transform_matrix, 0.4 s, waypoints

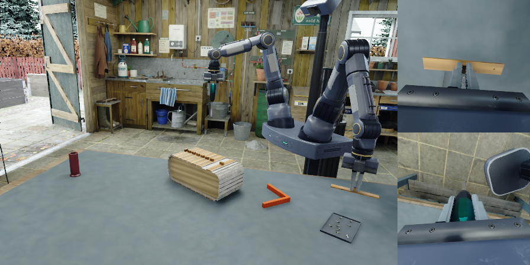R 454 -301 337, 1 0 -100, -96 28 -1, 31. L 236 549 101, 3 3 -100, -60 80 0, 7. Base. Camera 1131 1214 567, -35 -89 -28, -93 36 3
right matrix: -0.276 -0.961 0.005 0.454 -0.961 0.276 -0.004 -0.301 0.002 -0.006 -1.000 0.337; gripper: 0.031
left matrix: -0.798 -0.602 0.030 0.236 -0.601 0.799 0.026 0.549 -0.039 0.002 -0.999 0.101; gripper: 0.007
base: 0.000 0.000 0.000

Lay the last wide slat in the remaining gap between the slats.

right matrix: -0.276 -0.961 0.005 0.454 -0.961 0.276 -0.002 -0.301 0.001 -0.006 -1.000 0.338; gripper: 0.000
left matrix: -0.975 -0.211 0.074 0.330 -0.211 0.977 0.015 0.480 -0.075 -0.001 -0.997 0.127; gripper: 0.000
